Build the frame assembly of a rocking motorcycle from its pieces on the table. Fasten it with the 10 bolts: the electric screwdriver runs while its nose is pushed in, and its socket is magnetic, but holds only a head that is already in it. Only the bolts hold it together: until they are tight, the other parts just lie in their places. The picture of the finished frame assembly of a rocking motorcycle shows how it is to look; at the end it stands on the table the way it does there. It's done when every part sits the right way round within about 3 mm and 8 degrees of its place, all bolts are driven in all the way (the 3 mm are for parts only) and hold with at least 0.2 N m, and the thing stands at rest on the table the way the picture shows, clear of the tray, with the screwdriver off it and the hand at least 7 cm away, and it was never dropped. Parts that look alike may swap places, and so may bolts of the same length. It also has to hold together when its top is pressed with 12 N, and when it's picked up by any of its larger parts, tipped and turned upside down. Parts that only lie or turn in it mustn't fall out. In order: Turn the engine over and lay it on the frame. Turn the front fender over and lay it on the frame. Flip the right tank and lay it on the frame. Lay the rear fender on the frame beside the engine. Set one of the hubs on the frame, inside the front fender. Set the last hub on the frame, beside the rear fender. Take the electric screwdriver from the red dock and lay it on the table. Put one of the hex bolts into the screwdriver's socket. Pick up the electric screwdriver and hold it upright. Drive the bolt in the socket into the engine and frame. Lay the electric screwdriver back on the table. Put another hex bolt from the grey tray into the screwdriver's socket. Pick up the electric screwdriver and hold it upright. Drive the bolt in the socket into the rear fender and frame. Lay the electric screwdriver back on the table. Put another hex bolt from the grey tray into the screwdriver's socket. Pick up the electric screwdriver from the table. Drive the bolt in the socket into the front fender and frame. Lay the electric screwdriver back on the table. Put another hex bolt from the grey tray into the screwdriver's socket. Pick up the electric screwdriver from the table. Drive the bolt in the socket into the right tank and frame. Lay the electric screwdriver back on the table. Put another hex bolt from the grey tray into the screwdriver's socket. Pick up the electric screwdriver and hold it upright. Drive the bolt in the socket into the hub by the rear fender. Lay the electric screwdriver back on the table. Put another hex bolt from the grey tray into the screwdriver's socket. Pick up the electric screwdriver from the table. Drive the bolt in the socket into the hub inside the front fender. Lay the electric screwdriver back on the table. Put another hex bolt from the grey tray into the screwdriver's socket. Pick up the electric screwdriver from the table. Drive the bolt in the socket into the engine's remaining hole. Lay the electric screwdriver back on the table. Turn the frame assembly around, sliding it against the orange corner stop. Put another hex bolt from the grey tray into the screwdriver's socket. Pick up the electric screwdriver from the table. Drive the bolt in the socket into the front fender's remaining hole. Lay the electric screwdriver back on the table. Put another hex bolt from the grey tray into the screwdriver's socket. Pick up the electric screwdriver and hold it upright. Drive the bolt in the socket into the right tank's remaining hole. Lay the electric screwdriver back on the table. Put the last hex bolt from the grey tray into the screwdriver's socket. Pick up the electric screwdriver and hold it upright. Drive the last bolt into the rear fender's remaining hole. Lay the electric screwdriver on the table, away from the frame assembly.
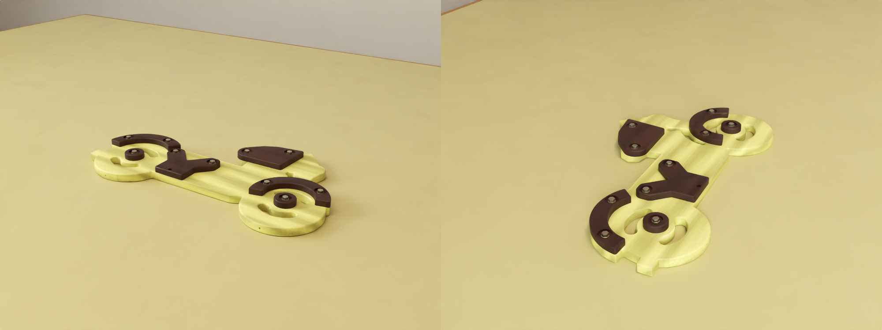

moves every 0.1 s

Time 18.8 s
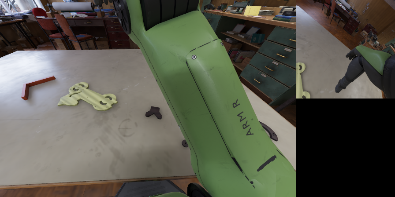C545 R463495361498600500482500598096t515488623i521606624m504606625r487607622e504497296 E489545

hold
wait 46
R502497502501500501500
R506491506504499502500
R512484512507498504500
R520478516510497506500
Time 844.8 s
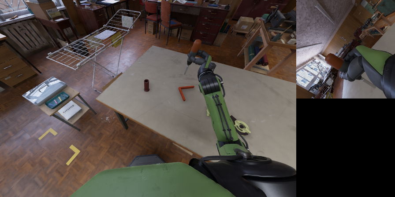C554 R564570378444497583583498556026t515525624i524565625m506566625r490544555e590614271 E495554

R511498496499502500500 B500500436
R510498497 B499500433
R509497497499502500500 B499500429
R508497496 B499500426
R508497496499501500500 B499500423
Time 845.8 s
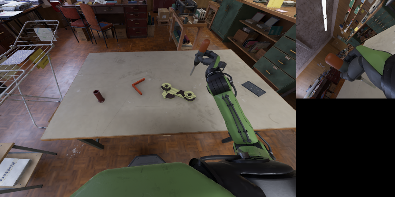C554 R572569376447500585585500553026t515525624i524565625m506566625r490544555e603606265 E495554

R504498498499501500500 B499500411
R503498498 B499499411
B499499410
R501498498500501500500 B499499409
B499499409
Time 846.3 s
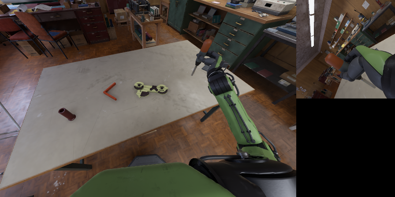C554 R574569375448500586586500552025t515525624i524565625m506566625r490544555e605604264 E495554

B499499410
R500499499500500500500 B499499410
R499499500 B499499412
R498499500 B499499413
R496499500t504528491 B499499415
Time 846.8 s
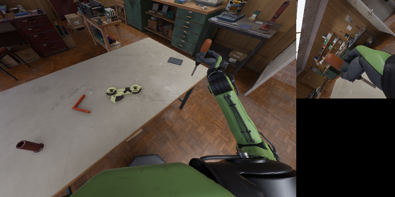C554 R574569376448500586586501552025t515525624i524565625m506566625r490544555e603604268 E495554

R495500501501499500500 B499499416
R495500501 B499499419
R495500501501499500500 B499499421
R494499501 B499499424
R493500501501499500500 B499499427
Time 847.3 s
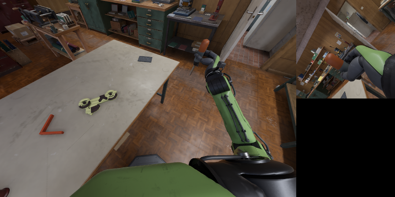C554 R571569376447499585585500553025t514525624i524565625m506566625r490544555e600607268 E495554

R492500501 B499499431
R492501502501499500500 B499499434
R491500502501499500500 B499499438
R491500502501498500500 B499499442
R490500502 B499498446
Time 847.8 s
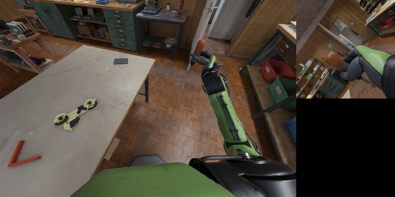C554 R568570377445498584584499555025t514525624i524565625m506566625r490544555e597610267 E495554

R489501503501498499500 B499498451
R488500503 B499498455
R488501503501498500500 B499498460
R488500503 B499498464
R488501503501498500500 B498498469
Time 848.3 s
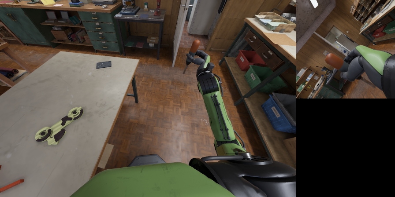C554 R561570379443496582582498557025t514525624i524565625m506566625r490544555e588615271 E495554

R487500503 B498498474
R486500503501498500500 B499498479
R485500503 B499498484
R485501504501498500500 B499498491
R484500503
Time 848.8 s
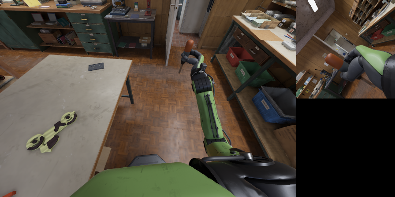C554 R554571381441495580580497559025t514525624i524565625m506566625r490544555e580619272 E495554

R485500502501499500500 B503498499
R488500502500499500500 B510498500
R492501503500499500500 B519498503
R492501504 B528499508
R489501504500499500500 B536499512
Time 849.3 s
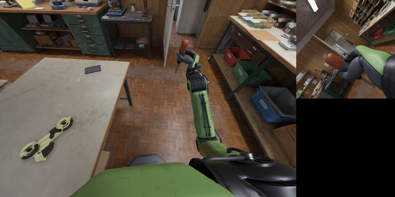C554 R549571383439494579580497561025t514525624i524564625m506566625r490544555e572622273 E495554

R488500504 B544500513
R491500502501499500500 B552500513
R495500501 B558501512
R499501501 B563501511
B567502510
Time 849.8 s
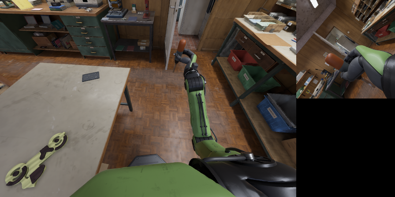C554 R546571383439494579579496561025t514525624i524564625m506566625r490544555e568622275 E495554

R500499498 B571502509
R501500499499500500500 B572502507
R503499499 B573502505
R504499498 B573502504
R503499498500500500500 B571502503
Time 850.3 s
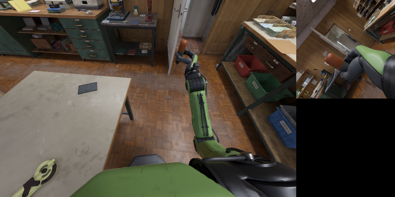C554 R547571382439494579579496561025t514525624i524564625m506566625r490544555e570622271 E495554

R503499499t505528490 B569502501
R503498499 B564502500
R503498497 B560502499
R503498497500500500500 B554502498
R503498498 B547501496
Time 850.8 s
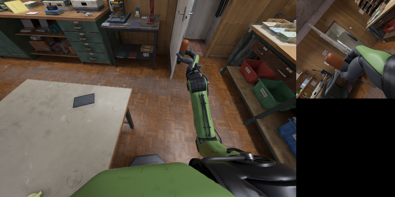C554 R549571382439494579579497561025t515526624i524564625m506566625r490544555e572622271 E495554

R503498498 B539501496
R503498497500500500500 B531501497
R500498497m500487494 B522501498
B513501497
B505501499
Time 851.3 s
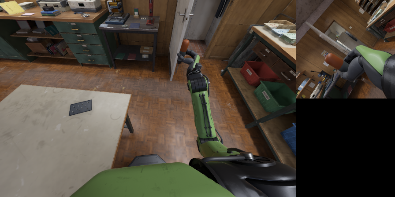C554 R550572382439494579580497560025t515525624i524564625m507566624r490544555e573621273 E495554

R497497498m499487495 B501501504
R491498500 B499501511
R485500503500499500500 B500501518
R482500505 B500501524
R482500505501498500500 B500501528
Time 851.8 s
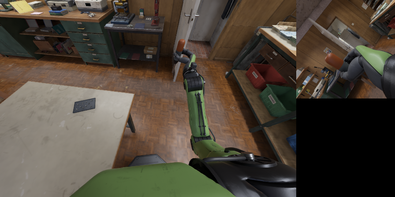C554 R544571383438494578579497562025t515526624i524564625m506566624r490544555e567623275 E495554

R484499503 B500501533
R485499501500499500500 B500501539
R484499502500499500500 B500501544
R483500503500498500500 B500501549
R484499503 B500501554
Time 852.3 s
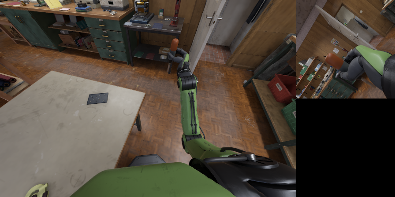C554 R536572385436494577577497564025t515526624i524564625m506566624r490544555e558624277 E495554

R485499502500499500500 B499501558
R486499501500499500500 B499501562
R487498501500499500500 B500501567
R486498502500499500500 B500501572
R487499502500499500500 B500501574
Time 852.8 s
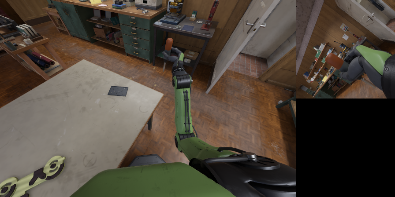C554 R529572386434494575575497566025t515526624i524564625m506566624r490544555e550624278 E495554

R489499501500499500500 B499501576
R490498500500499500500 B499502580
R490499500 B499502583
R490499500500499500500 B499502585
R492499501 B499502586
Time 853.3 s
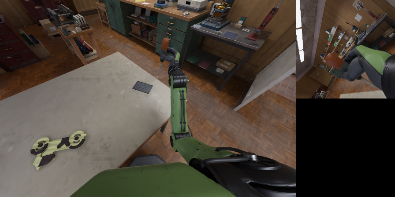C554 R524572387433494574574497567025t515526624i524564625m506566624r490544555e545624278 E495554

R494498500 B499502588
R495498499500499500500 B499502588
R496499500 B499502589
R497499500 B499502590
R497499500 B499502590
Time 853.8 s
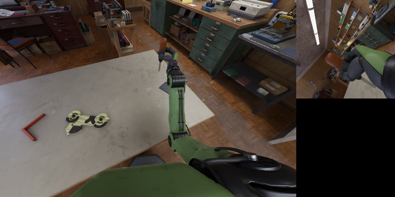C554 R522571387432494573574497568024t515526624i524564625m506566624r490544555e542624279 E495554

B498502589
R500498498 B498502587
R502498498 B498502586
R503499498 B498502585
R504500499 B498503582
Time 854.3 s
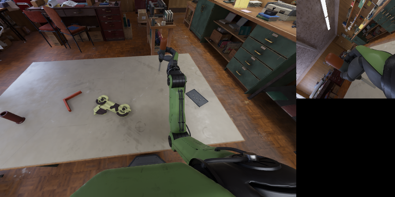C554 R523571387432494573574497568024t515526624i524564625m506566624r490544555e542624279 E495554

R505499498500501500500 B498503581
R506499498 B499503577
R507499498 B499503574
R509499498500501500500 B499503569
R510499498 B499503565
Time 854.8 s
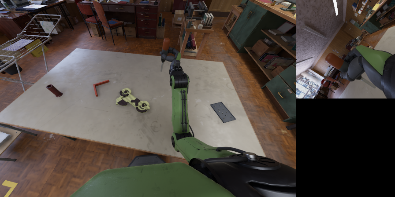C554 R527571386434494574575497566024t515526624i524564625m506566624r490544555e546624278 E495554

R511499497500501500500 B499503562
R511499497 B499503558
R511499497500501500500 B499503553
R512499497501501500500 B500503547
R514499497501501499500 B500503542
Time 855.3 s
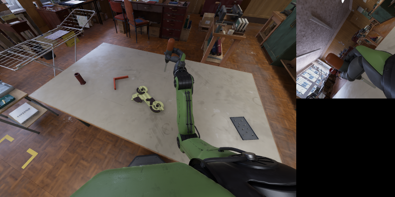C554 R533572385435493576576497565024t515526624i524564625m506566624r490544555e552624278 E495554

R515499497500502499500 B500503537
R516499496 B500503531
R515499496500501500500 B500503526
R516499496500501500500 B500503519
R516499496500502500500t504527491 B500503514
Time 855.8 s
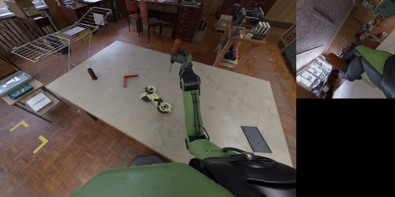C554 R541572384437494578578496563024t515526624i524564625m506566624r490544555e561624276 E495554

R516498496 B500503508
R516498496500502500500
R514498496
R510499497
R506499498
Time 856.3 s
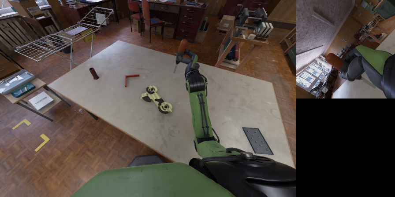C554 R548571382439494579579496561024t515526624i524564625m506566624r490544555e570622275 E495554

hold
R501498499
hold
hold
hold
hold
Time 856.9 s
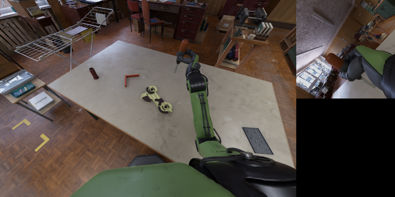C554 R548571382439494579579496561024t515526624i524564625m506566624r490544555e571622274 E495554

B500500500
hold
hold
hold
R501501501499500500500
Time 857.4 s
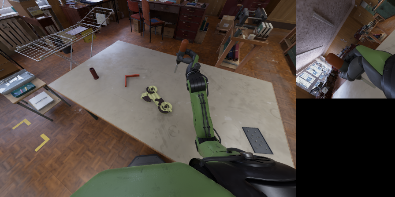C554 R548571382439494579579496561024t515526624i524564625m506566624r490544555e571622274 E495554

R506506504496502498500
R513513508493504497500
R521521512490506495500
R526526513488507494500
R530528512486508494500t503527491
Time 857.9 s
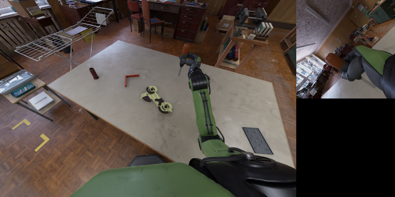C554 R557580387445509583584499555024t515526624i524564625m506566624r490544555e575620276 E495554

R532528510485508494500
R534527507485509493500
R535526504485509494500
R536525501485509494500i498487496
R536524498485509494500t505527491
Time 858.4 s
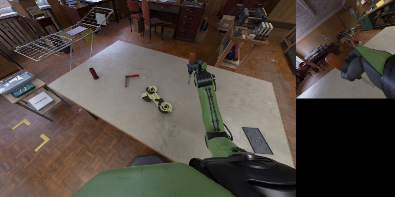C554 R575596391461537584591502541024t514526624i524564625m507566624r490544555e582616278 E495554

R536522495485509494500
R537520492485509494500
R537518490485509494500
R537517488485509495500
R536516485485510495500
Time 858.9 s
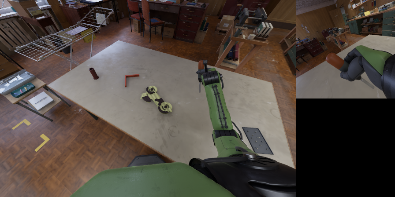C554 R592607388477559577596501527024t515526624i523564625m506566624r490544555e589611278 E495554

R536515483485510496500
R534514481485510496500t503527491
R533513480485510497500
R531513479485510498500
R529513478485510499500
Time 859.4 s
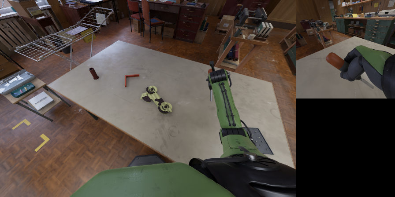C554 R612617377496581559600500507024t515526624i523564625m506566625r490544555e594607278 E495554

R527514477484510499500
R527515477485510500500
R526516476485510501500
R525515475485511501500
R524515473485511502500
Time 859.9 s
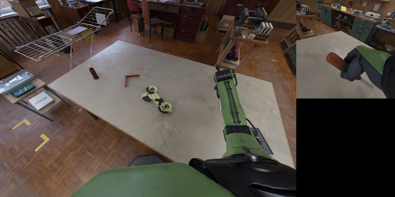C554 R627626365504594535599500489024t515526624i523564625m506566625r490544555e597603280 E495554

R524516472485511502500
R523517470485510502500
R523516469485510502500
R522516468486511502500
R520518468486510502500
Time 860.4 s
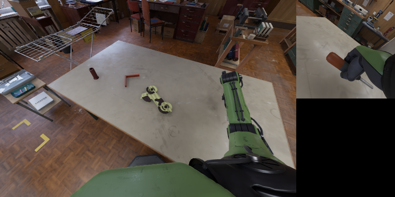C554 R639636349504600508595499470024t515526624i523564625m507566625r490544555e599600280 E495554

R516522470488508502500
R513524475491506502500
R507522485
R502516494499501501500
R499508498t502527491
